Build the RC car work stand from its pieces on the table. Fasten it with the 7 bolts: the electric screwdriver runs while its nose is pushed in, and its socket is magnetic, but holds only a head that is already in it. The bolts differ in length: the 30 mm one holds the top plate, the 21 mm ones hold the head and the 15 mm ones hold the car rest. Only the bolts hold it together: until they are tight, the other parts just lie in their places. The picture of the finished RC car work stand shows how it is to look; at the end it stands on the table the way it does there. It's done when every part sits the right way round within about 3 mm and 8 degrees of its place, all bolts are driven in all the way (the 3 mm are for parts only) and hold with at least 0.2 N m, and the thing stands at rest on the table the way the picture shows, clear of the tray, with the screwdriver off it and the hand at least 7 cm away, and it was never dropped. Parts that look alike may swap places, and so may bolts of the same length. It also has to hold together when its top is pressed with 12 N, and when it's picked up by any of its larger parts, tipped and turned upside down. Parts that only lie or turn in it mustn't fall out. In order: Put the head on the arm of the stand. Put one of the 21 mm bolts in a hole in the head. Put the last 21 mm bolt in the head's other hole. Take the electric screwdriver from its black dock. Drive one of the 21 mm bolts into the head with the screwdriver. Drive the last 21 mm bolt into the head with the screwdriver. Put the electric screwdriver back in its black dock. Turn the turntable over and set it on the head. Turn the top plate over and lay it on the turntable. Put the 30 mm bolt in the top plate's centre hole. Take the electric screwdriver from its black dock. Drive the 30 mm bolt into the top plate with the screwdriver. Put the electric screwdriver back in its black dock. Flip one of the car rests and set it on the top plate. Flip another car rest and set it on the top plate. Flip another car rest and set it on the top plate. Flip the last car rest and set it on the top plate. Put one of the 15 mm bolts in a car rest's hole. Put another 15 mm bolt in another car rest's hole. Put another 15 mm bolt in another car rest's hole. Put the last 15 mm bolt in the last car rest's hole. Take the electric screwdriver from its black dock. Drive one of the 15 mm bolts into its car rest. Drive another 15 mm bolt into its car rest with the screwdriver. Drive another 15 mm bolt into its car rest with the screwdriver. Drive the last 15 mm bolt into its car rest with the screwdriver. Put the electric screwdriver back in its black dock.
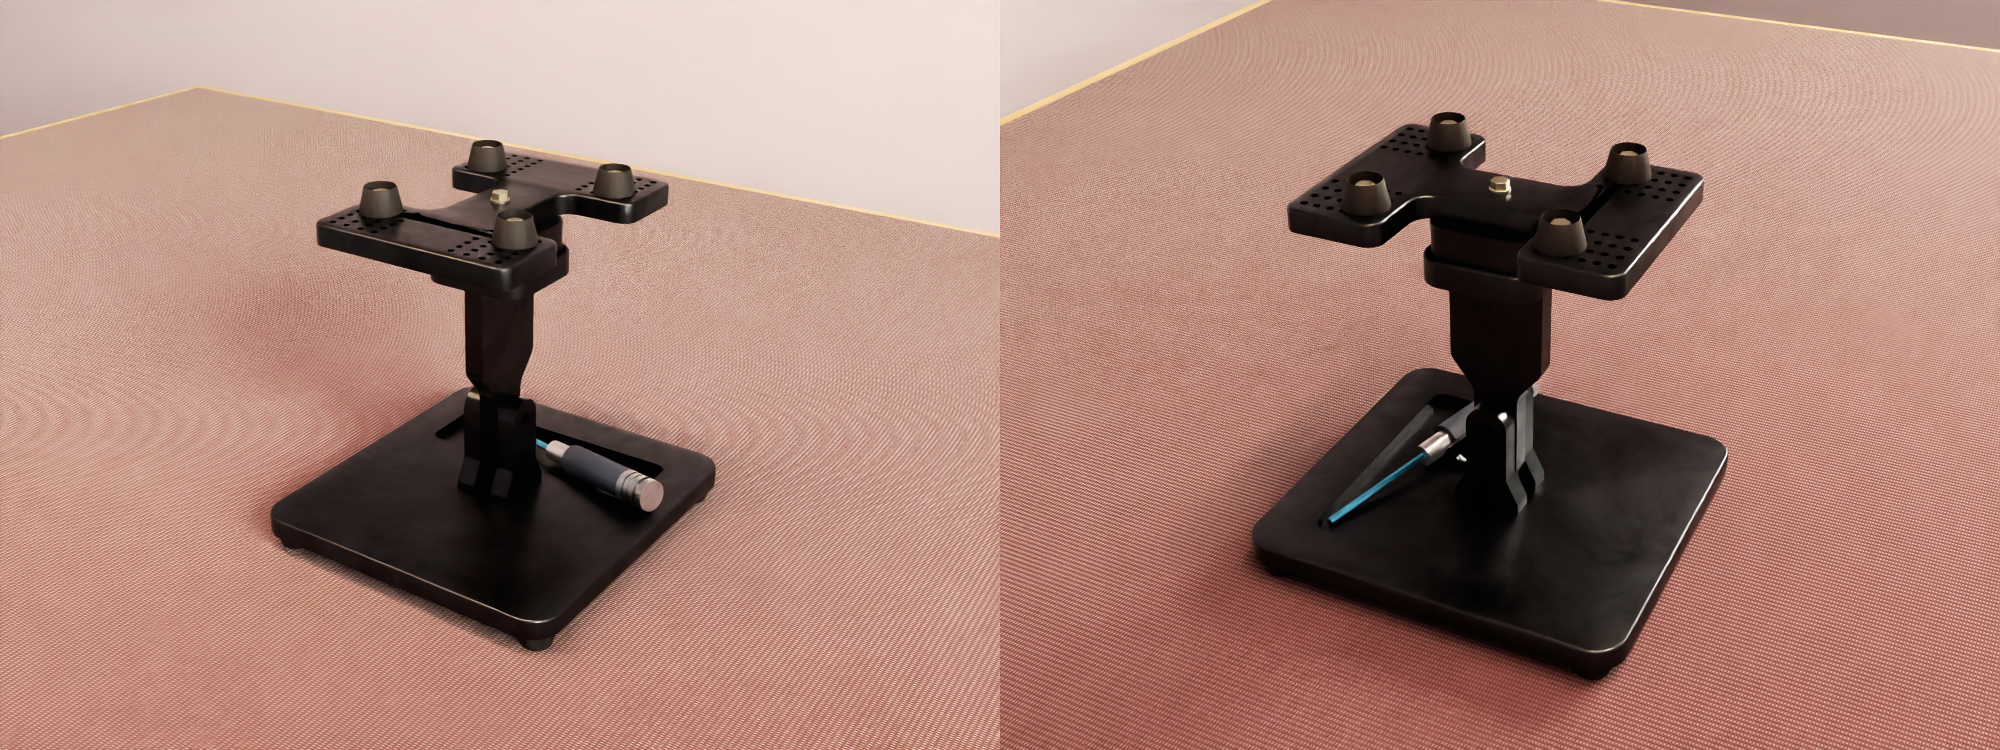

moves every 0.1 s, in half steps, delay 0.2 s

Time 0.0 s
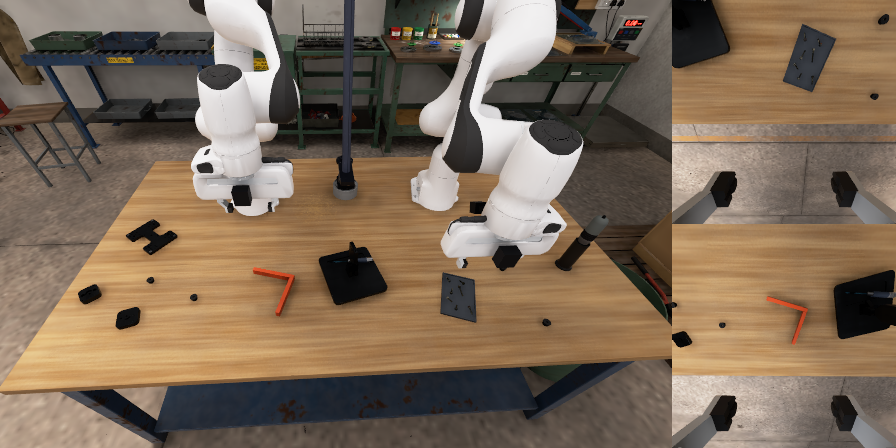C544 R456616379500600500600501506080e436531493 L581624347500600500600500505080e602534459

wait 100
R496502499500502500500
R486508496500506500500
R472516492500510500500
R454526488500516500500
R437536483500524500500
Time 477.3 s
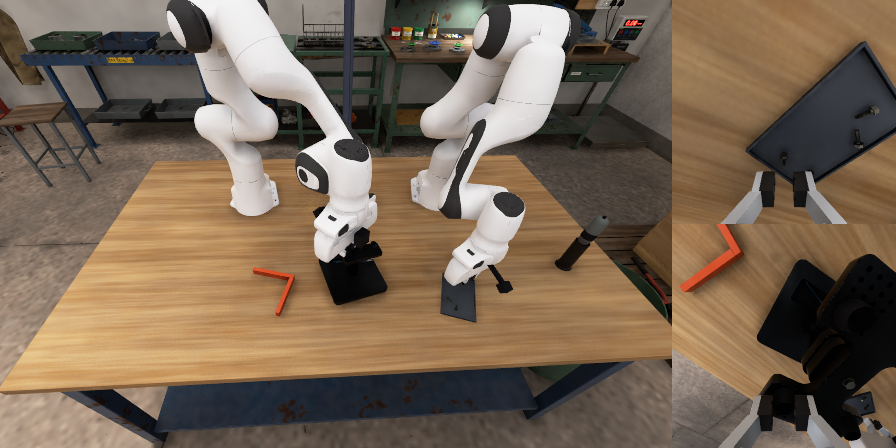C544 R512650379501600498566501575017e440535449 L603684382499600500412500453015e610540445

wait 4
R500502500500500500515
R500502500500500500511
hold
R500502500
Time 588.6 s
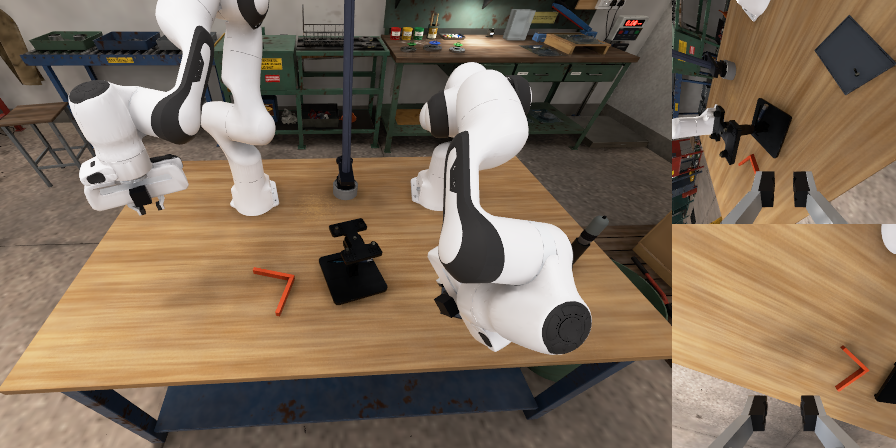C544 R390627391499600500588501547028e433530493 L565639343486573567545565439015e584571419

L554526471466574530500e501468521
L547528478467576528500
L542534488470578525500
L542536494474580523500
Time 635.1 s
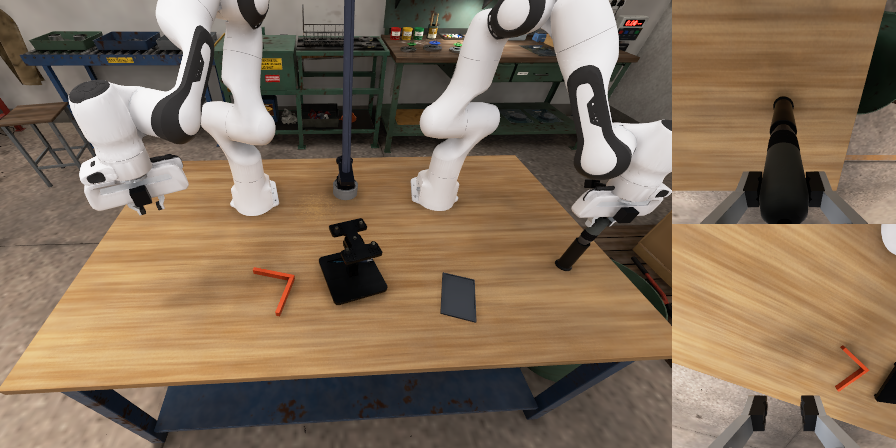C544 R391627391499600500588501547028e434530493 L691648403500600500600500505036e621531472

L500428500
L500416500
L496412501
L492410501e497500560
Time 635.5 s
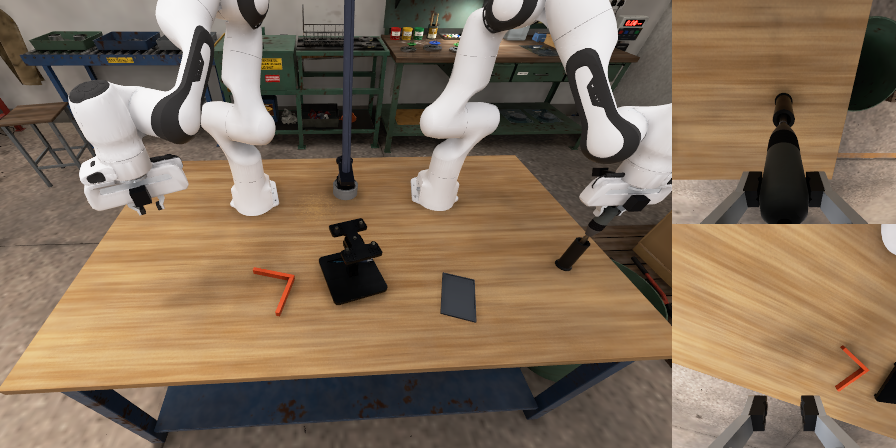C544 R391627391499600500588501547028e433530493 L691636403501600500600499505036e620530480

L476418498
L456430496
L433444495
L416454495
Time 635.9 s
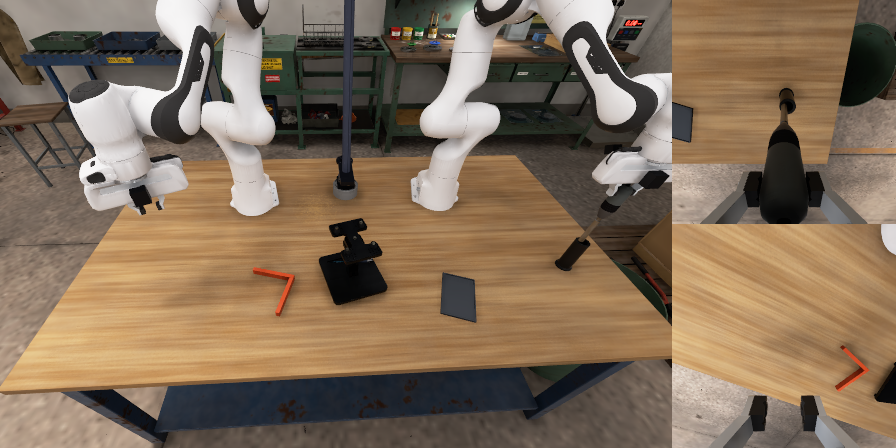C544 R390627391499600500588501547028e433530493 L688619403500600500600500506036e619530493

L405464494
L401472493
L399476494
L399478494
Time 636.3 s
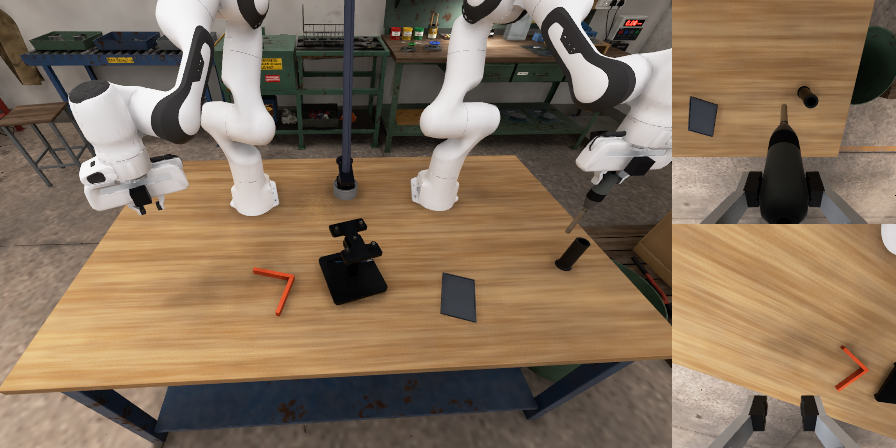C544 R391627391499600500588501547028e433530493 L670610402501600500600499506036e615531505

L397480495
L397482495
L397482495
L397484495
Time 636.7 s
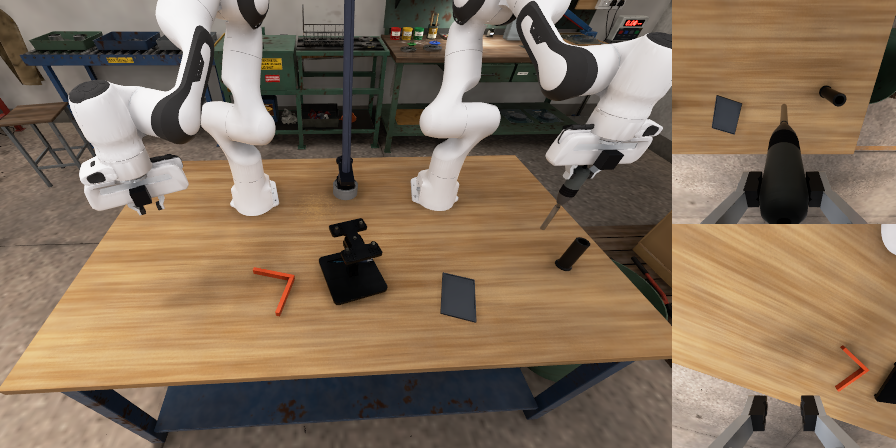C544 R391627391499600500588501547028e434530493 L649606401501600500600499506036e613533513

L396486497
L394486498
L394486498
L396488497
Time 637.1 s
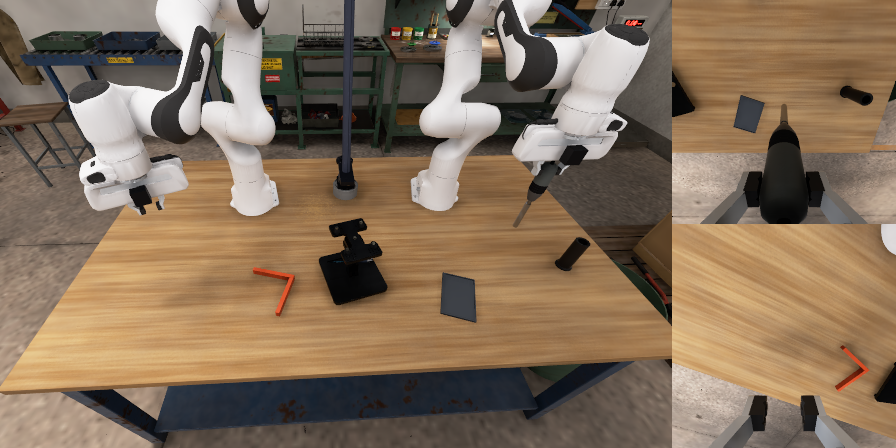C544 R391627391499600500588501547028e434530493 L628603400501600500600499506036e611535518

L396488497
L396488499
L396488499e508496491
L394490500
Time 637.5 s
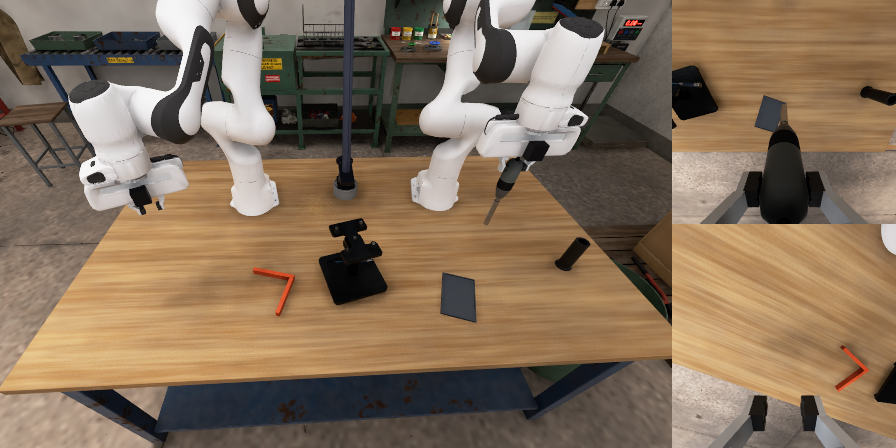C544 R391627391499600500588501547028e434530493 L606600400501600500600499506036e611536520

L394490500
L394490500
L394490500
L392492500
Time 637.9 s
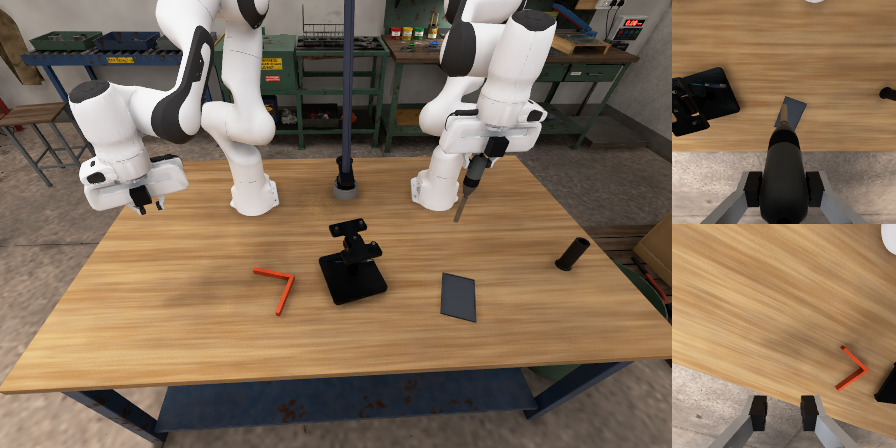C544 R391627391499600500588501547028e434530493 L584598400501600500600499506036e611535517

L395492502
L395494502
L395494502
L394496504
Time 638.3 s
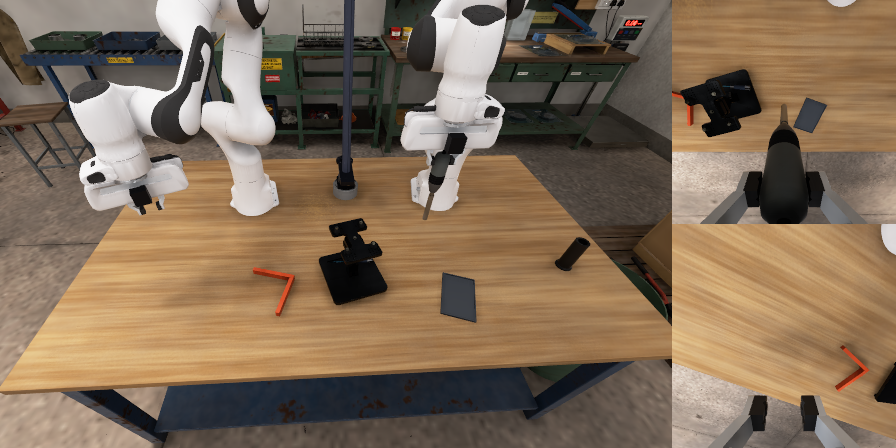C544 R391627391499600500588501547028e434530493 L563597401501600500600499506036e609533512

L396498503
L396502503
L404506503
L417508503
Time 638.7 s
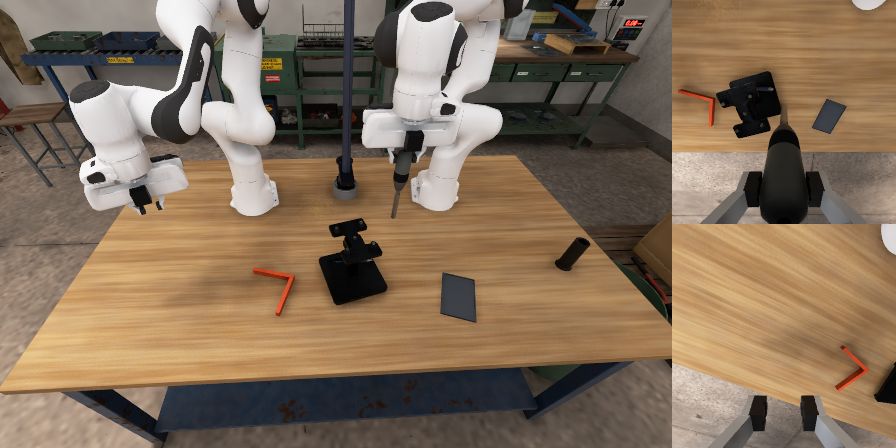C544 R391627391499600500588501547028e434530493 L541596401501600500600499506036e605530504

L437508500
L458506501
L477504501
hold
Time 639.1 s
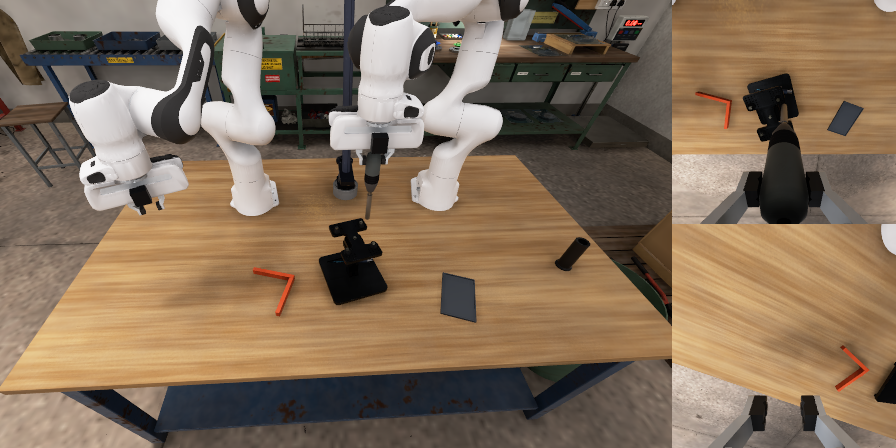C544 R391627391499600500588501547028e434530493 L525598402501600500600499506036e600529495

hold
hold
hold
hold
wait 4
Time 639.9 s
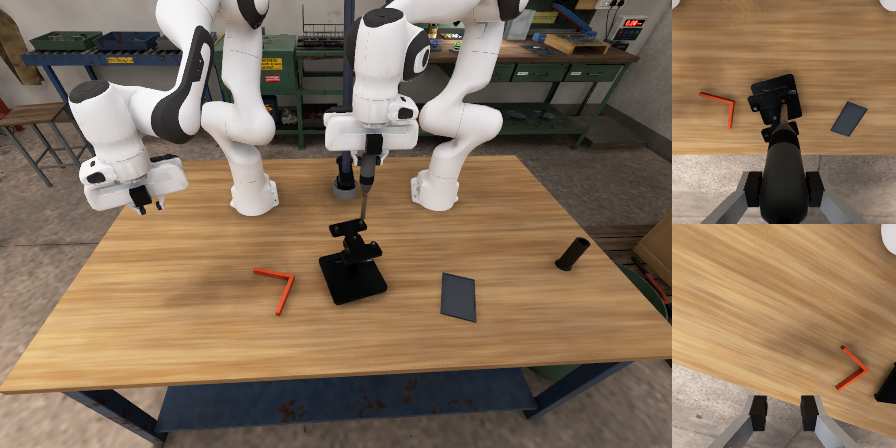C544 R390627391499600500588501547028e433530493 L523599402500600500600500505036e600529493

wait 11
L500500500
L499504504
L498508507
L497512509
L497514509
L498512507
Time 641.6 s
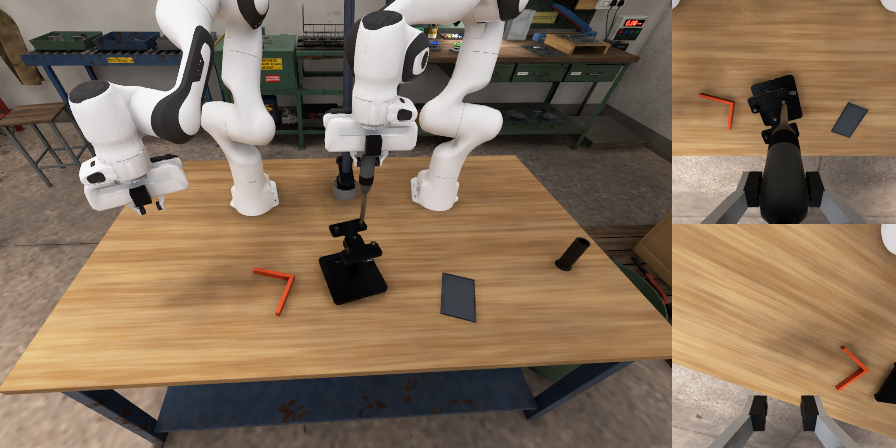C544 R391627391499600500588501547028e433530493 L523600403500600500600500505036e600529494

hold
L500500500
hold
hold
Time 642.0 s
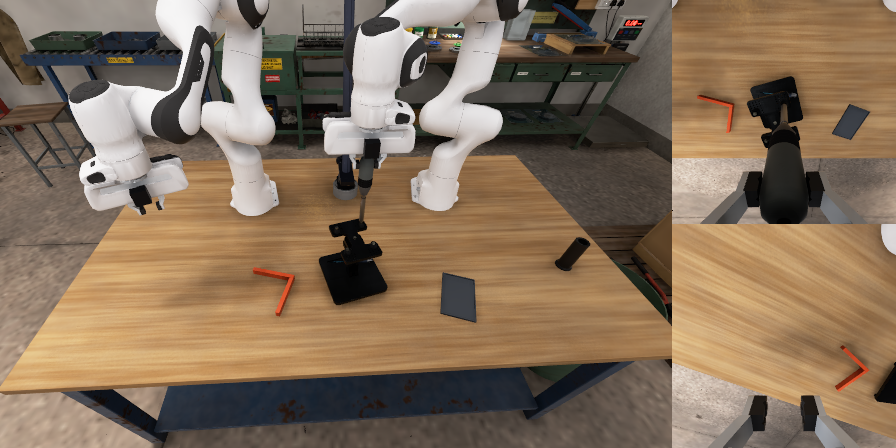C544 R391627391499600500588501547028e433530493 L523602404500600500600500505036e600529494

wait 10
L500500500
hold
L500502500
hold
hold
L500500500
hold
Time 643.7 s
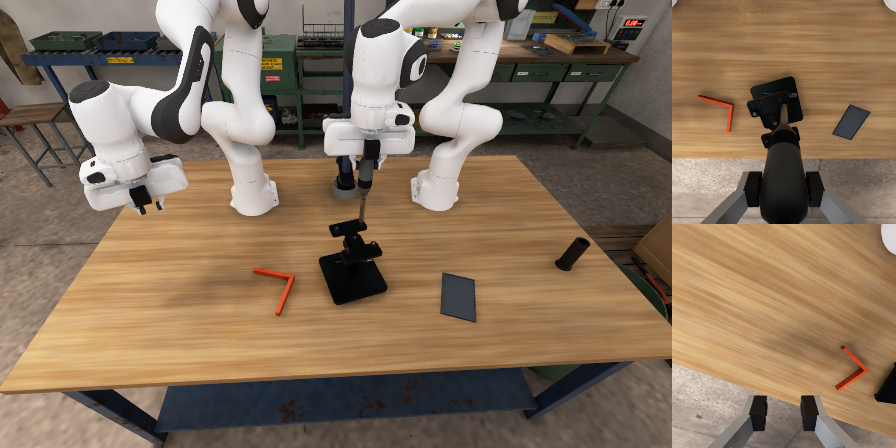C544 R391627391499600500588501547028e434530493 L523603404500600500600500505036e600529494

L500502500
hold
L500502500
hold
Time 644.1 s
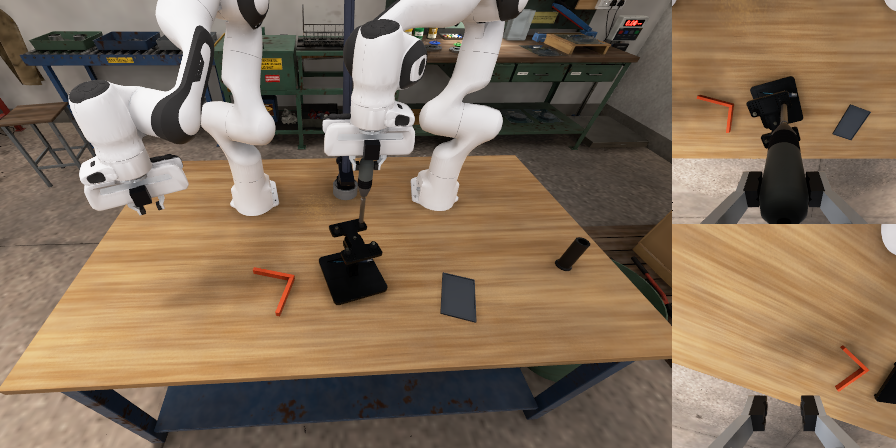C544 R391627391499600500588501547028e434530493 L523603404500600500600500505036e599529494

hold
hold
hold
hold
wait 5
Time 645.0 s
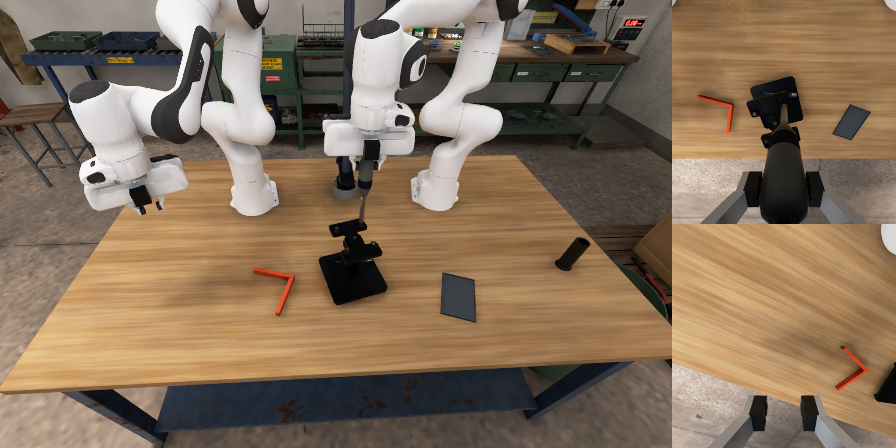C544 R391627391499600500588501547028e434530493 L523603404500600500600500505036e599529494

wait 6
L502502499
hold
L502500499
hold
hold
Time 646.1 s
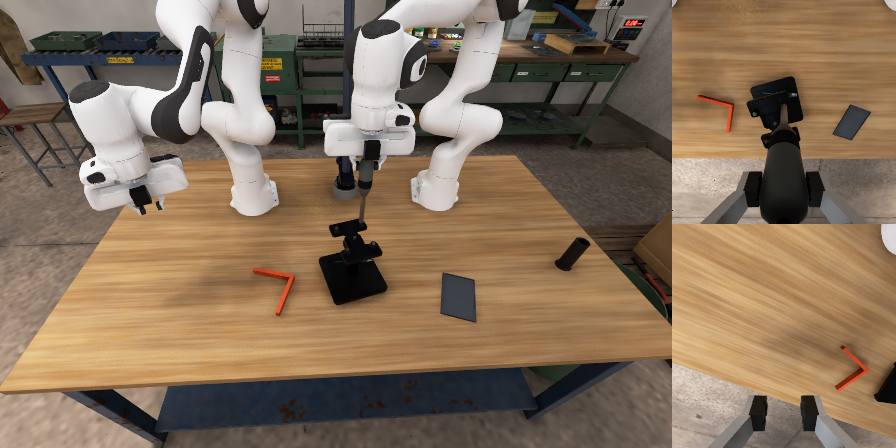C544 R391627391499600500588501547028e433530493 L523603404500600500600500505036e600529494

hold
hold
hold
hold
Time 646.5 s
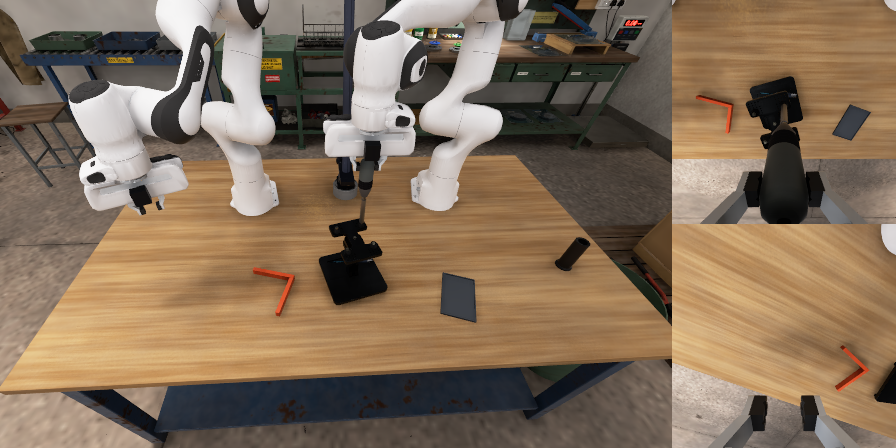C544 R391627391499600500588501547028e434530493 L523604404500600500600500505036e599529494

hold
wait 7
L500500500
L500502500
hold
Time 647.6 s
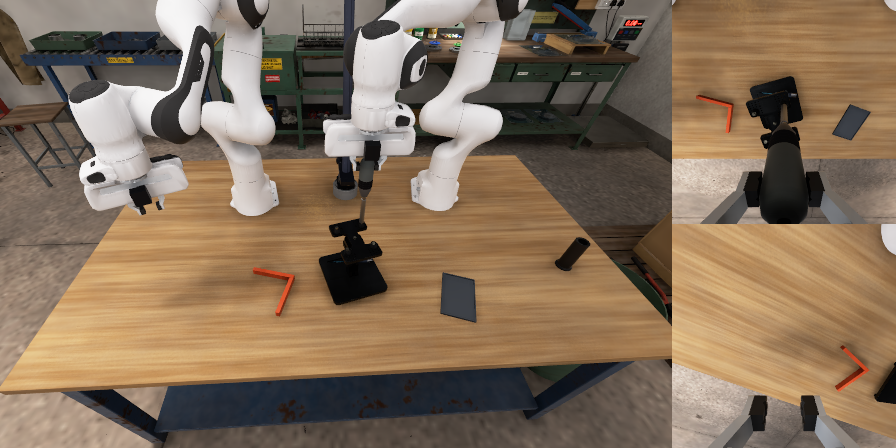C544 R391627391499600500588501547028e434530493 L523604404500600500600500505036e599529494

L500500500
hold
hold
hold
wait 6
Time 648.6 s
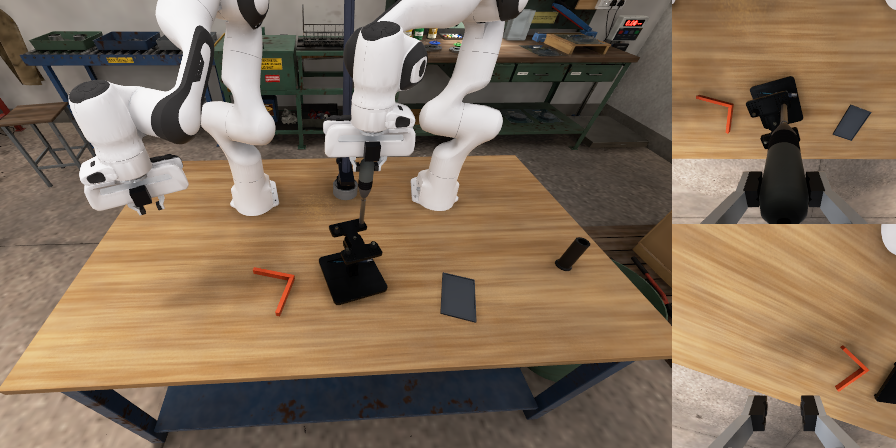C544 R391627391499600500588501547028e434530493 L523604404500600500600500505036e599529494

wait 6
L500502500
L500506500
hold
L501508502
hold
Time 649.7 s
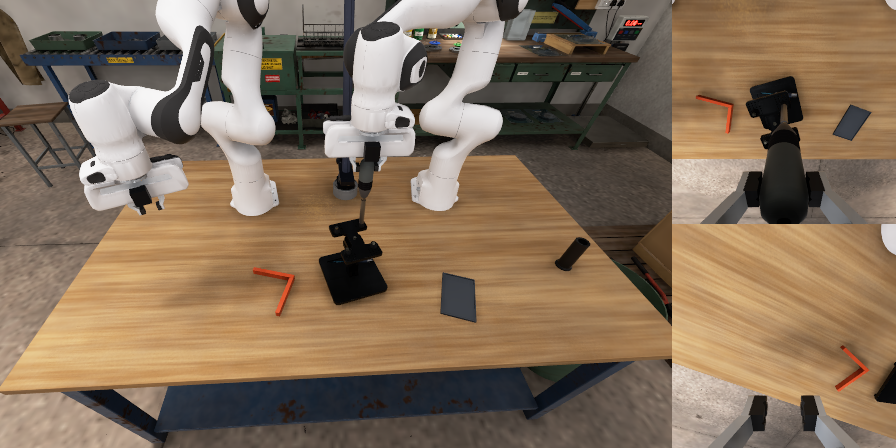C544 R391627391499600500588501547028e434530493 L523604404500600500600500505036e599529493

hold
L500506500
hold
L500508500
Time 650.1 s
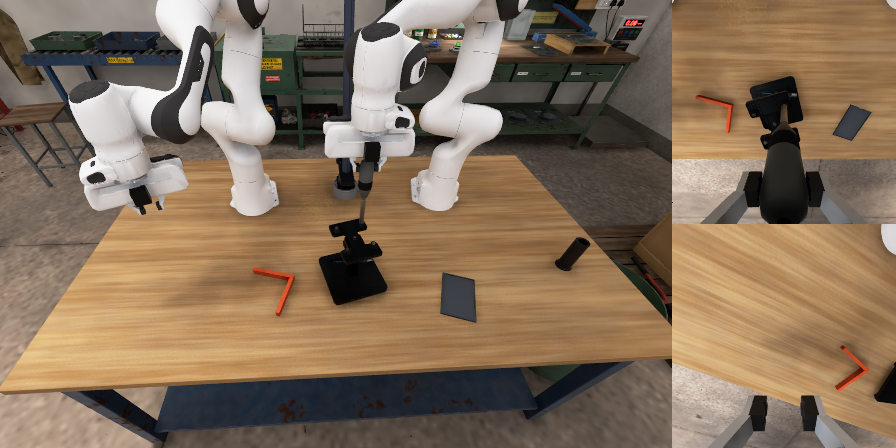C544 R391627391499600500588501547028e433530493 L523604404500600500600500505036e599529494

hold
hold
L500508500
hold
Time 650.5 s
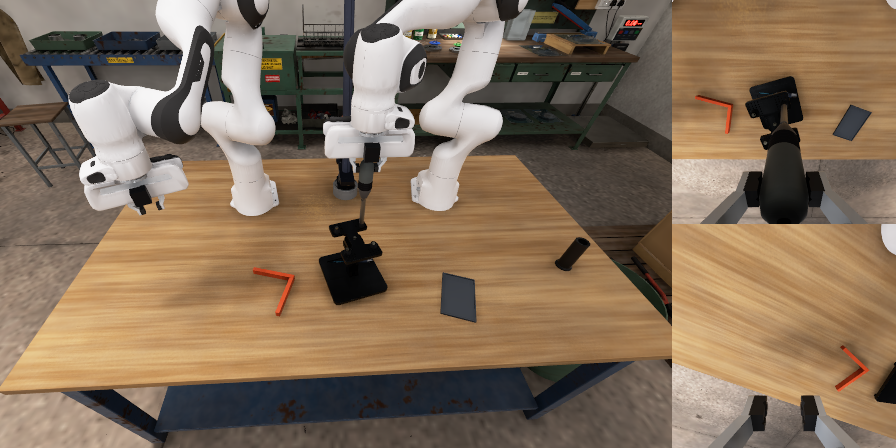C544 R391627391499600500588501547028e434530493 L523605404500600500600500505036e599529493

hold
hold
L500508500
hold
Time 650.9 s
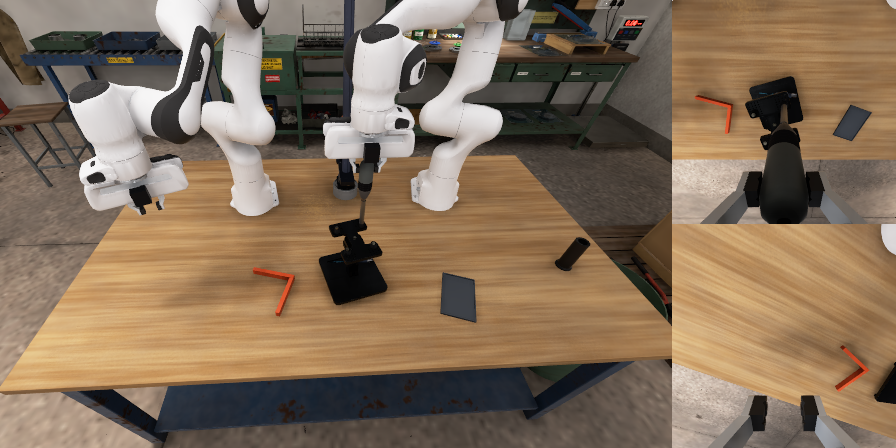C544 R391627391499600500588501547028e434530493 L523605404501600500600499505036e599529493

hold
hold
hold
hold
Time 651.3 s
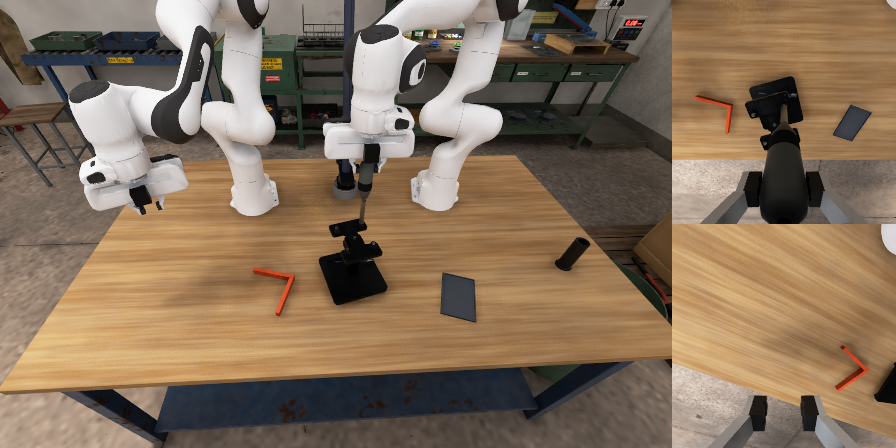C544 R391627391499600500588501547028e434530493 L523605404501600500600499505036e599529493

hold
L501508502
hold
L500508500
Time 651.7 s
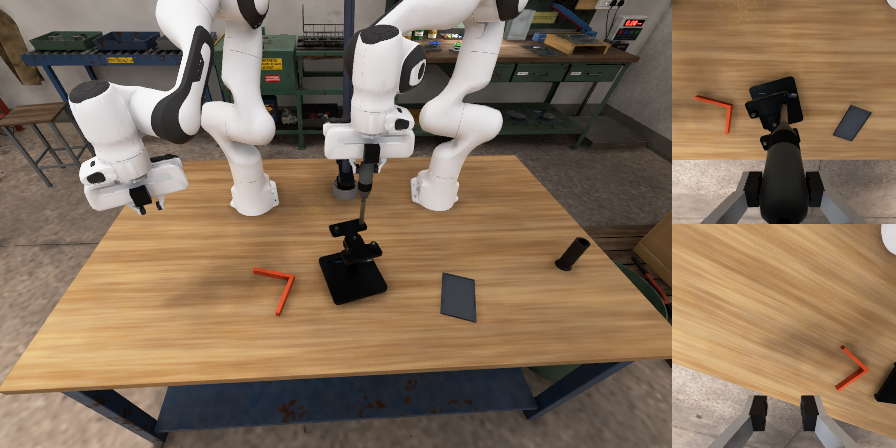C544 R391627391499600500588501547028e434530493 L523605404501600500600499505036e599529493

L500508500
L500510500
hold
hold
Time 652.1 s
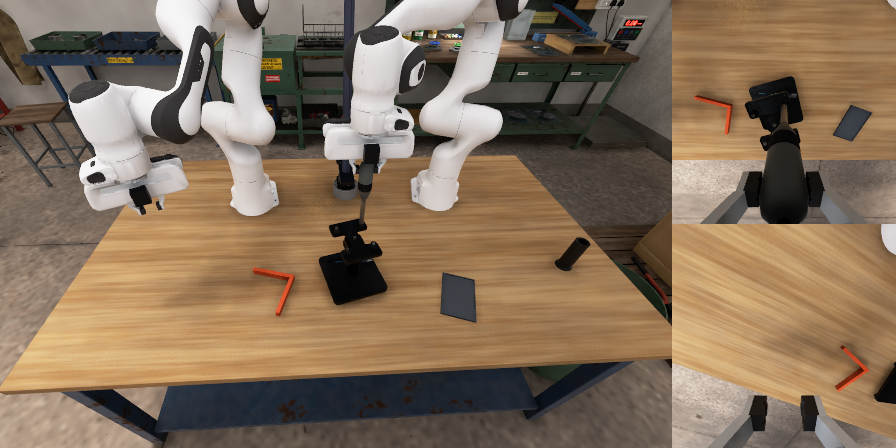C544 R391627391499600500588501547028e434530493 L523606404501600500600499505036e599529493

hold
hold
hold
hold
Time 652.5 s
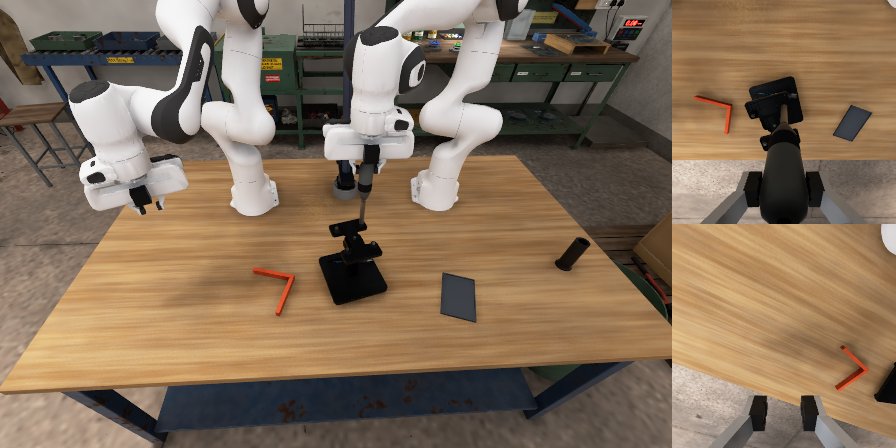C544 R391627391499600500588501547028e434530493 L523606404501600500600499505036e599529493

L502510499
hold
L500510500
L500510500
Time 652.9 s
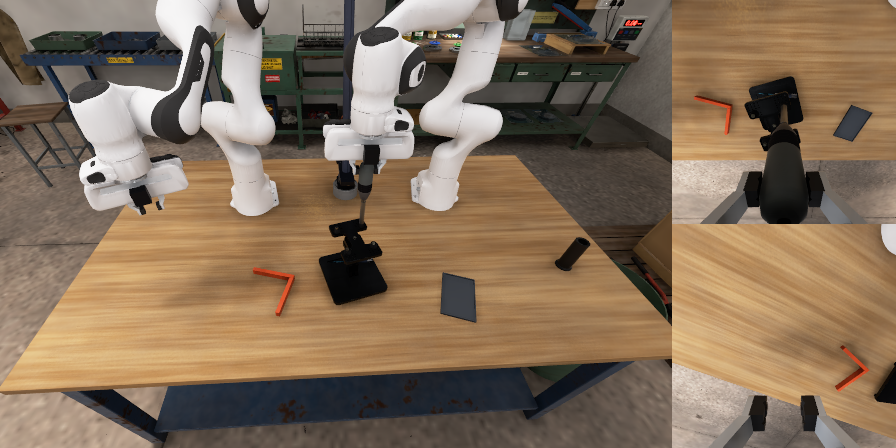C544 R391627391499600500588501547028e434530493 L523606404500600500600500506036e599529493

L500512500
hold
L501512502
hold
L501514502
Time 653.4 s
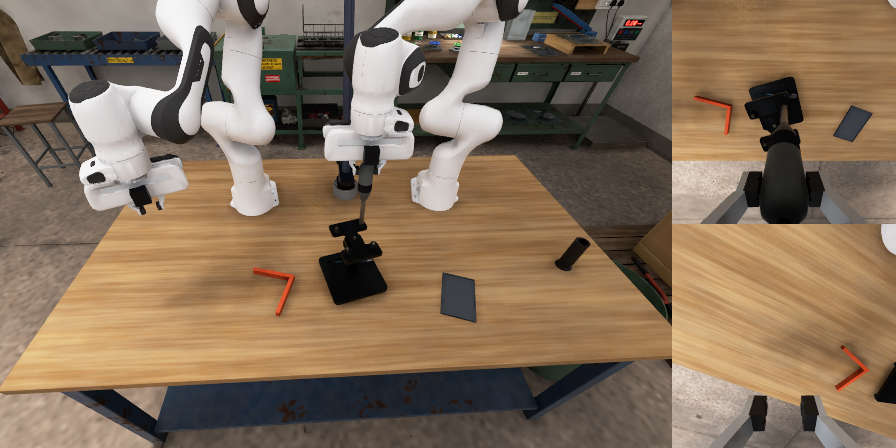C544 R391627391499600500588501547028e434530493 L523606404501600501600499505036e599529493

hold
L502514499
hold
hold
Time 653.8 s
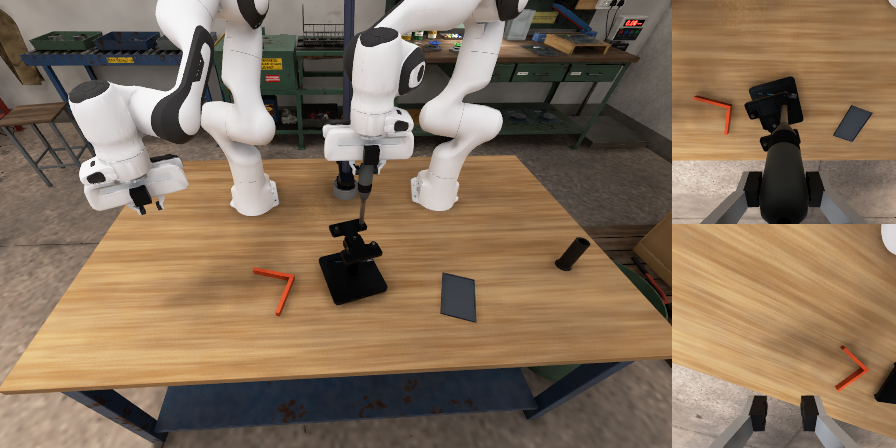C544 R391627391499600500588501547028e433530493 L523606404501600500600499505036e599529493

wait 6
L501512502
hold
hold
hold
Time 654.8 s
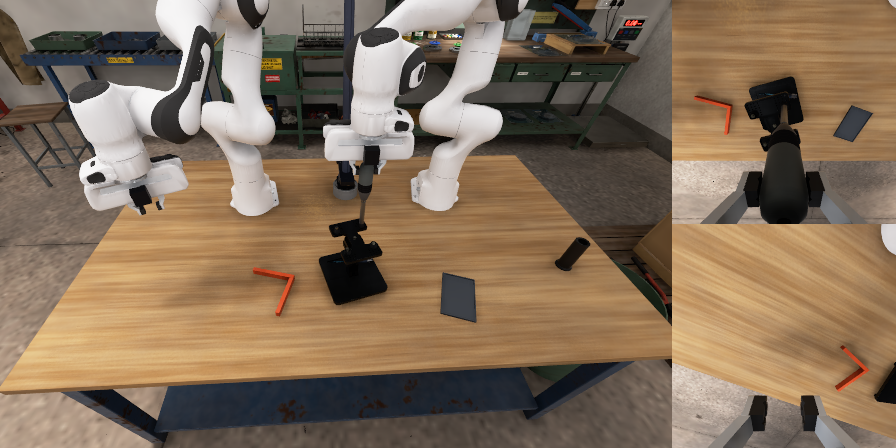C544 R391627391499600500588501547028e434530493 L523606404500600500600500505036e599529493

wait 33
L502508499
L502502499
L502490499
L501480502
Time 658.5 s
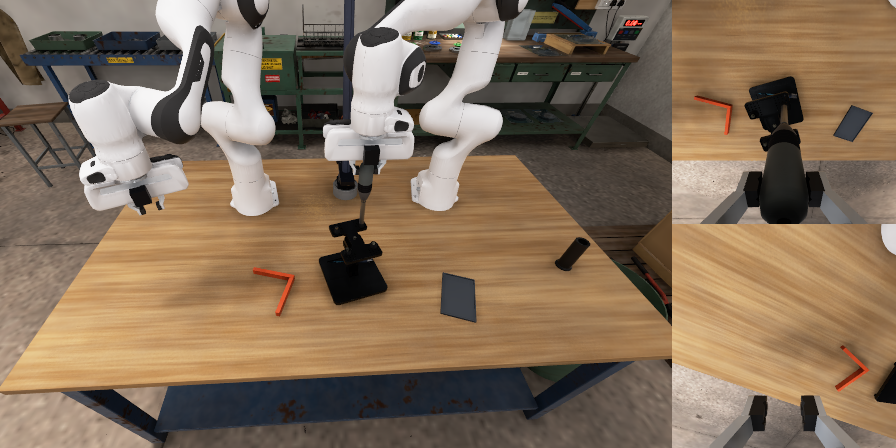C544 R391627391499600500588501547028e434530493 L523606404500600500600499505036e599529493

L496468499
L485456494
L468458486
L450468477
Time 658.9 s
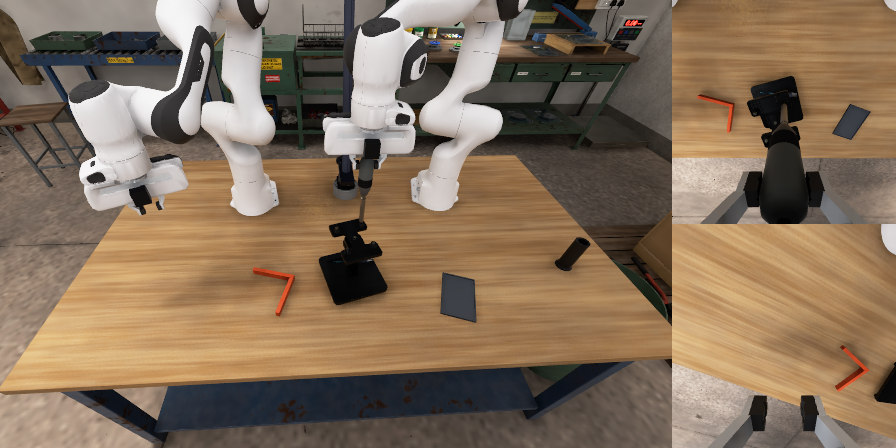C544 R391627391499600500588501547028e433530493 L522601404500600500600500505036e600529494

L440484472
L440500472
L451512479499500503500
L468514486
